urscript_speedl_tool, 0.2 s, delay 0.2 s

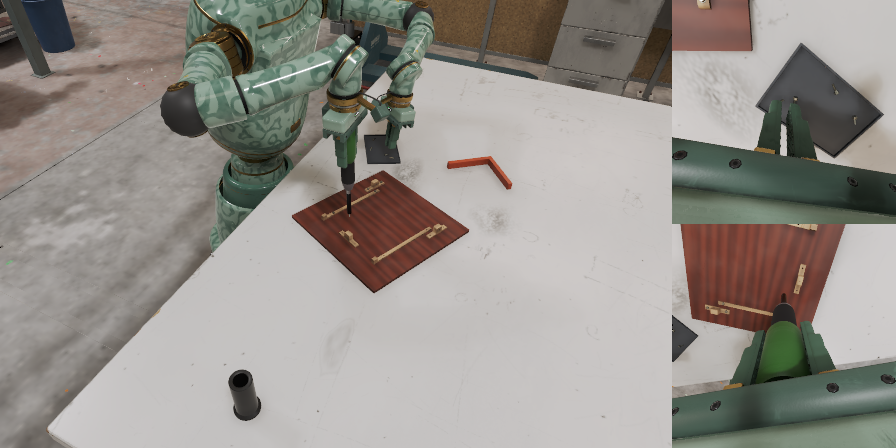R 25 569 833, 5 100 4, -45 6 -89, 36. L 158 737 1142, -9 99 -6, -43 2 90, 8. Base. Camera 792, 0 68 74, 100 0 0

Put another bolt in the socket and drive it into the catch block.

speedl(in_tool([0.001, 0.006, 0.020, -0.04, -0.03, -0.01]), a=5) # right
rq_move(253) # right
speedl(in_tool([-0.001, 0.005, 0.024, -0.01, -0.03, 0.00]), a=5) # left
rq_move(234) # left
set_base([0.000, 0.000, 0.00])
